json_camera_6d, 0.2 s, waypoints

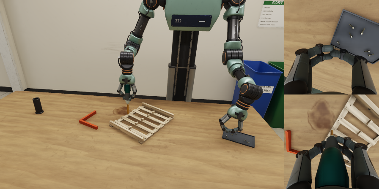R -87 17 1068, -2 91 42, 100 6 -7, 21, tips 0 -20 145, 12 19 146, -12 16 146. L 431 190 925, -31 88 37, 93 36 -8, 0, tips 0 5 128, 12 -5 129, -12 -3 130. Base. Camera 605, 1 -90 -43
{"right": {"position": [-0.087, 0.017, 1.068], "rotation": [0.089, -0.417, 0.905, 0.996, 0.060, -0.071], "gripper": 0.021, "thumb": [0.000, -0.020, 0.145], "index": [0.012, 0.019, 0.146], "middle": [-0.012, 0.016, 0.146]}, "left": {"position": [0.431, 0.190, 0.925], "rotation": [0.206, -0.322, 0.924, 0.929, 0.360, -0.082], "gripper": 0.000, "thumb": [0.000, 0.005, 0.128], "index": [0.012, -0.005, 0.129], "middle": [-0.012, -0.003, 0.130]}, "base": [0.000, 0.000, 0.000]}

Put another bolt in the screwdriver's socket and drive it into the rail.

{"right": {"position": [-0.087, 0.021, 1.071], "rotation": [0.092, -0.419, 0.904, 0.996, 0.058, -0.074], "gripper": 0.006, "thumb": [0.000, 0.003, 0.134], "index": [0.012, 0.001, 0.139], "middle": [-0.012, 0.001, 0.139]}, "left": {"position": [0.411, 0.187, 0.922], "rotation": [-0.101, -0.450, 0.887, 0.923, 0.289, 0.252], "gripper": 0.000, "thumb": [0.000, 0.005, 0.128], "index": [0.012, -0.003, 0.129], "middle": [-0.012, -0.002, 0.129]}, "base": [0.000, 0.000, 0.000]}
